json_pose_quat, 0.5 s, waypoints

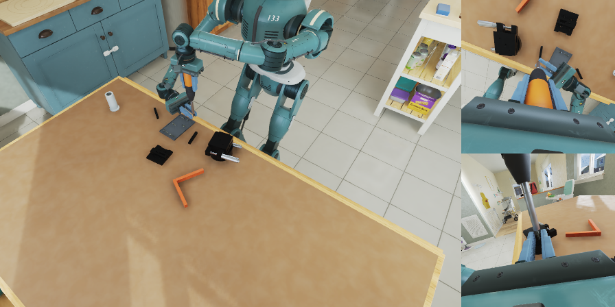R 485 -70 139, 15 99 -3, 99 -15 0, 13. L 487 -61 295, 0 0 -100, 21 -98 0, 35. Base. Camera 1115 646 1019, -50 -40 -77, -63 78 0
{"right": {"position": [0.485, -0.070, 0.139], "rotation": [0.456, -0.543, -0.467, -0.528], "gripper": 0.013}, "left": {"position": [0.487, -0.061, 0.295], "rotation": [0.000, 0.994, 0.108, 0.001], "gripper": 0.035}, "base": [0.000, 0.000, 0.000]}

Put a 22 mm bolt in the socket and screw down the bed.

{"right": {"position": [0.480, -0.104, 0.141], "rotation": [0.456, -0.542, -0.467, -0.528]}, "left": {"position": [0.485, -0.057, 0.296], "rotation": [0.000, 0.996, 0.091, 0.001], "gripper": 0.026}}
